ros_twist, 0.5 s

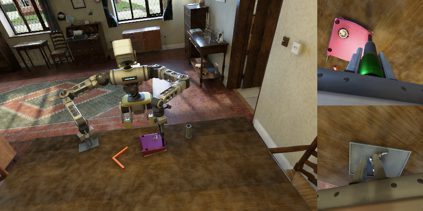R 360 -367 40, 0 0 -100, 63 -78 -1, 15. L 510 181 210, 0 2 -100, 94 35 0, 35. Base. Camera 1372 162 987, -82 2 -57, 10 99 -11

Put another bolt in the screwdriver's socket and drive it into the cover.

right_twist: {linear: {x: 0.000, y: 0.000, z: 0.000}, angular: {x: 0.00, y: 0.00, z: 0.00}}
right_gripper: {position: 0.015}
left_twist: {linear: {x: -0.001, y: -0.001, z: -0.006}, angular: {x: 0.00, y: 0.00, z: 0.00}}
left_gripper: {position: 0.000}
cmd_vel: {linear: {x: 0.000, y: 0.000}, angular: {z: 0.000}}
